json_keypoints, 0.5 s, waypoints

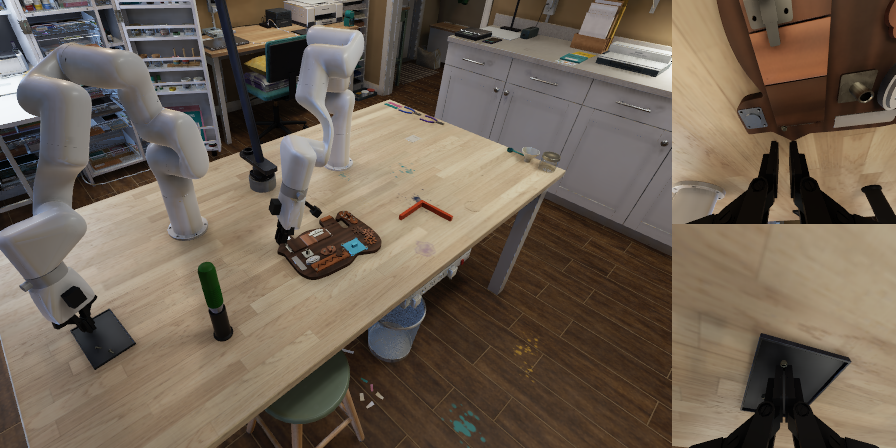R 279 -690 35, 19 8 -98, -41 91 0, 2. L 343 -151 62, -8 -27 -96, 96 -28 0, 11. Camera 1099 -631 826, -57 53 -63, 66 75 2
{"right": {"points": [256.4, -699.4, 152.8, 283.3, -699.7, 35.4, 274.5, -679.7, 35.3]}, "left": {"points": [352.4, -118.3, 176.9, 357.8, -155.5, 61.9, 327.8, -146.9, 61.9]}}

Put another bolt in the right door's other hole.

{"right": {"points": [244.1, -630.2, 186.8, 282.3, -623.0, 72.8, 264.6, -614.4, 69.1]}, "left": {"points": [445.5, -95.0, 235.9, 437.6, -169.5, 140.9, 407.7, -160.3, 141.3]}}
